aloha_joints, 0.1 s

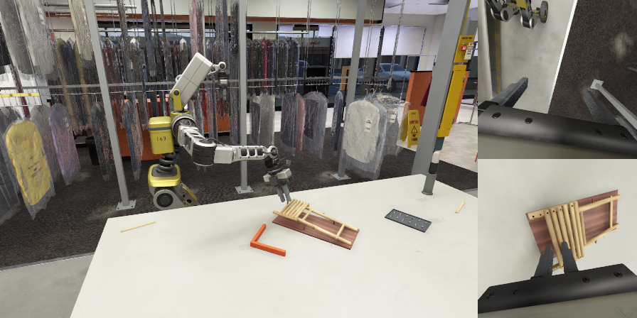R joints 80 86 -90 103 64 -72 -16, 423 -514 91, 26 -31 -92, 58 -71 40, 18. L joints -7 128 23 80 127 -108 7, 360 439 416, 0 0 -100, -1 100 0, 110. Torso joints 345. Base. Camera -16 -1430 630, 24 91 -34, 97 -26 -2
[-0.117, 2.235, 0.408, 1.393, 2.211, -1.886, 0.114, 1.00, 1.397, 1.497, -1.577, 1.800, 1.113, -1.256, -0.285, 0.16, 0.345, 0.000, 0.000, 0.000]

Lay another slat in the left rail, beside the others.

[-0.118, 2.235, 0.408, 1.393, 2.211, -1.886, 0.114, 1.00, 1.425, 1.510, -1.540, 1.828, 1.188, -1.340, -0.258, 0.52, 0.345, 0.000, 0.000, 0.000]
